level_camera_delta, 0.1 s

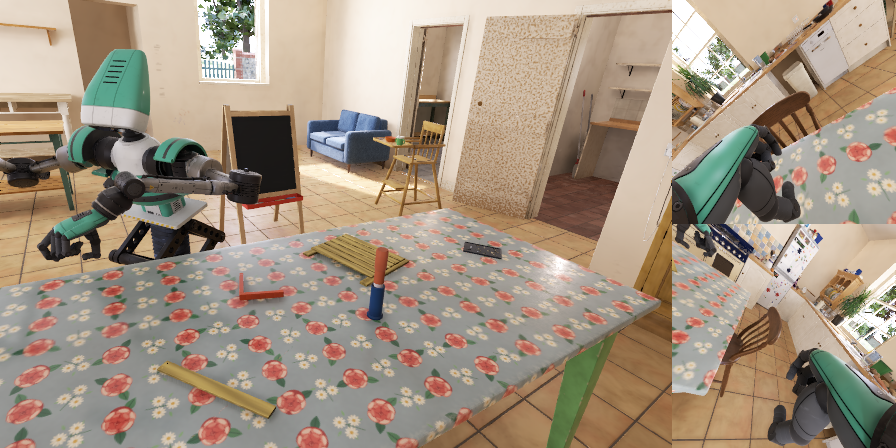R -1097 416 1006, 6 97 -25, 21 -25 -94, 24, tips 16 20 107, 16 74 108, 7 44 74, -10 40 66, -22 39 60. L -585 453 775, -15 98 -14, 75 21 63, 25, tips 16 -19 106, 17 -74 107, 6 -43 74, -10 -40 66, -21 -39 60. Base. Camera 1424, 2 38 92, 100 -6 0

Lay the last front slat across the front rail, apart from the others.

R500500500t500500500i500500500m500500500r500500500l500500500 L534520471500492496499t500500500i500500500m500500500l500500499
